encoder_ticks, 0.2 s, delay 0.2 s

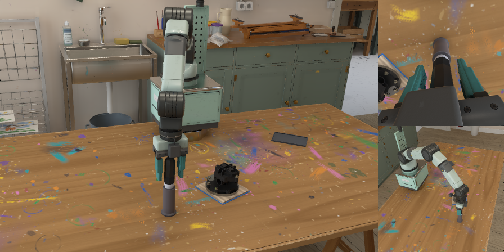R joints 21 58 -1 72 1 50 -21, 561 -255 137, 0 0 -100, -2 -100 0, 56. Camera 1626 -619 775, -86 34 -39, 35 94 4
2290,2712,2036,2863,2060,2614,1805,56

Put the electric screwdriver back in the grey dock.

2294,2656,2040,2867,2062,2667,1802,56
